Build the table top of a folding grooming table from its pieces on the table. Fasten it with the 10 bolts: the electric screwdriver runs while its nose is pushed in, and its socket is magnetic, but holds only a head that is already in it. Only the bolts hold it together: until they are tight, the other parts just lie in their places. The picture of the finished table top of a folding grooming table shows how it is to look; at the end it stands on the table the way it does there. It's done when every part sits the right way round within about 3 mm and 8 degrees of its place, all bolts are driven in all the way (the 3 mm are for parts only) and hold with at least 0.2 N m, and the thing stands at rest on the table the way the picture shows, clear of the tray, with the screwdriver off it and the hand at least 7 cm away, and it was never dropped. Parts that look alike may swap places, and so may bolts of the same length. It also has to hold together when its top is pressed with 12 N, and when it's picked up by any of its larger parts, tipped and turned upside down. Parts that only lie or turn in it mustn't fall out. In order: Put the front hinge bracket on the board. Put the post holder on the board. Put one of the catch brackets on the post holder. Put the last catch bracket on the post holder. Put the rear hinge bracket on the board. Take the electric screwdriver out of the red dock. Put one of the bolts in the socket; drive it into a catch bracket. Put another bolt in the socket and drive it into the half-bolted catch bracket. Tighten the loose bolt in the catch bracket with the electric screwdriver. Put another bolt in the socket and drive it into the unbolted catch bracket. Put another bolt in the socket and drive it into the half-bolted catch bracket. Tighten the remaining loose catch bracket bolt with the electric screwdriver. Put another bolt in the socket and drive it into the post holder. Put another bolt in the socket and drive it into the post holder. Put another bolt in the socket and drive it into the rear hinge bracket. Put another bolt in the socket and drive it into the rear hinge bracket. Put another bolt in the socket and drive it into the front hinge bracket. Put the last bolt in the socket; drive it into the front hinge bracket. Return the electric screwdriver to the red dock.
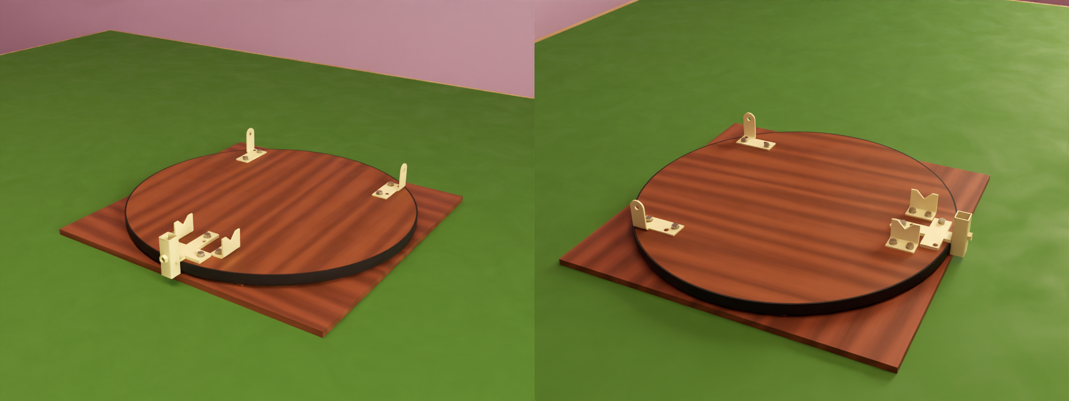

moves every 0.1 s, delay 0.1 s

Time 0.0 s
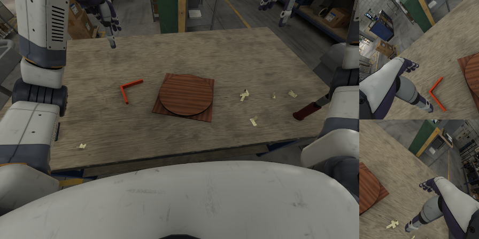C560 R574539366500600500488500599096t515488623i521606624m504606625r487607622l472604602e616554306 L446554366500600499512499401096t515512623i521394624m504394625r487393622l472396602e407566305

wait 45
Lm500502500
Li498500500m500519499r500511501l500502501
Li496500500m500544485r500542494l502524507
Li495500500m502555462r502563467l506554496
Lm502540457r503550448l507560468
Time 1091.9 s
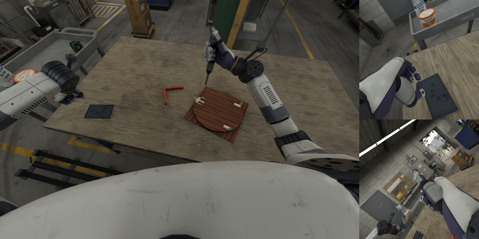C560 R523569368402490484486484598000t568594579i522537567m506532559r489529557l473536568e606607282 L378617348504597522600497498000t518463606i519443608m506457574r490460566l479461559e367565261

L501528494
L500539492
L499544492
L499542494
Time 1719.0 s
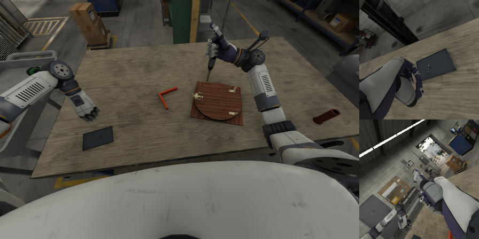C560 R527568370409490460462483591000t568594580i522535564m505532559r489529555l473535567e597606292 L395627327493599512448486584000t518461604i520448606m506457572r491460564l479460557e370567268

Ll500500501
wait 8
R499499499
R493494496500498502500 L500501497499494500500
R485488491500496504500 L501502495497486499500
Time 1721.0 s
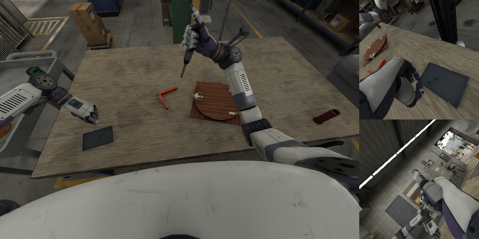C560 R503550358424468443450472582000t568594580i522535564m505532559r489529555l473535567e579611297 L396630319497599488402499521000t517462606i519444608m506457574r491460566l478461559e366567257

R481485489501495506500 L501505490494469498500
R485488492500497505500 L500507491494472498500
R491494495500498503500 L500515493496479499500
R497497498e499499501 L501523497498488499500e499500495
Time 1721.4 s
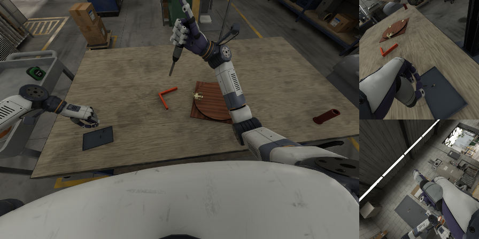C560 R496544354431463439448467579000t568594580i522535564m505532559r489529555l473535567e571612299 L397633315506598479402501479000t517462606i519444608m506457574r491460566l478461559e363565247

L501525499499495500500
L500522500
L500514500
L500506499
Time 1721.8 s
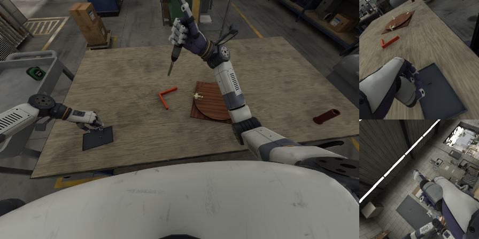C560 R496544354431462438448467578000t568594580i522535564m505532559r489529555l473535567e570612299 L397642314508597478404501471000t517462606i519444608m506457574r491460566l478461559e363566246

hold
hold
hold
hold
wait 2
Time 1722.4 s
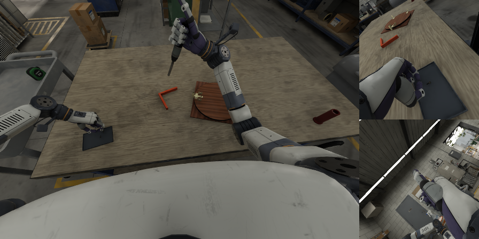C560 R496544354431462438448467578000t568594580i522535564m505532559r489529555l473535567e571612299 L397643315507597478404501472000t517462606i519444608m506457574r491460566l478461559e363567247

L500500500
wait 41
L500501499
L501506494500498500500
L502511490500497500500
L502514491
L501514495500499499500
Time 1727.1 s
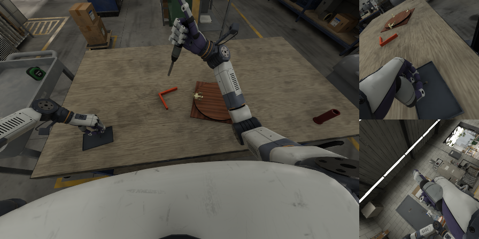C560 R496544354431462438448467578000t568594580i522535564m505532559r489529555l473535567e571612299 L397645313508597479405501470000t517462606i519444608m506457574r491460566l478461559e363567245

L500509498
hold
hold
L501499500
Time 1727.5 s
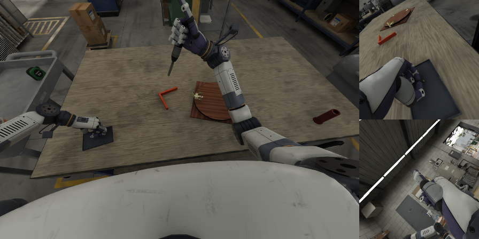C560 R496544354431462438448467578000t568594580i522535564m505532559r489529555l473535567e571612299 L397649311509597479405502469000t517462606i519444608m506457574r491460566l478461559e363568245

hold
hold
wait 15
L500502499
L500504499
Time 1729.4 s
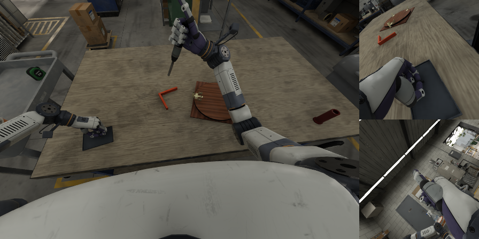C560 R496544354431462438448467578000t568594580i522535564m505532559r489529555l473535567e571612299 L398649311509597479405502469000t517462606i519444608m506457574r491460566l478461559e363568245

L500505499
L500505500
L500504500
L499503499
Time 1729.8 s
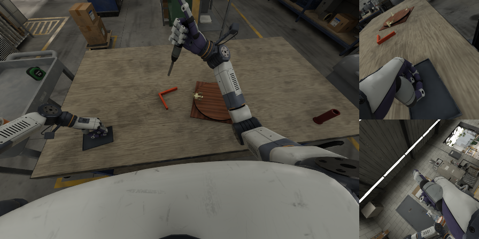C560 R496544354431462438448467578000t568594580i522535564m505532559r489529555l473535567e571612299 L398651311509597479405502469000t517462606i519444608m506457574r491460566l478461559e363569245

L500500500
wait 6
Lt501500501
hold
hold
hold
L500500499
hold
Lt500501500
hold
